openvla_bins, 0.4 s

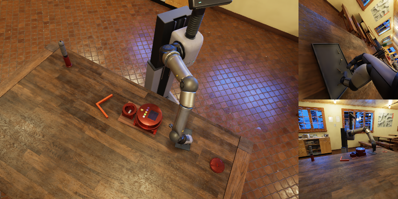R 225 268 1208, -7 51 86, 98 -11 14, 4, tips 15 27 91, 15 51 92, 6 36 62, -8 34 56. Base. Camera 1168, 10 -51 -85

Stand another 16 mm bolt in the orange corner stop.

127 128 132 128 128 128 13 128 128 128 128 128 128 128 128 128 128 128 128 128 128 128
